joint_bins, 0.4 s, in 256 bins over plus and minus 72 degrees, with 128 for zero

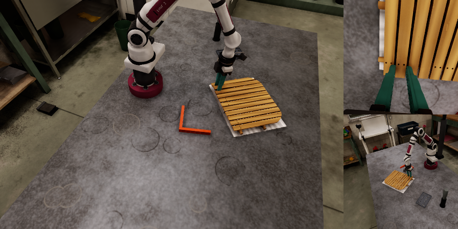R joints -16 36 115 -11 37 152, 340 92 45, -4 -2 -100, 58 -82 0, 21. Camera 403 -648 745, -23 56 -79, 93 38 0

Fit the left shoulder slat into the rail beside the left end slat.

128 128 128 128 128 128 116
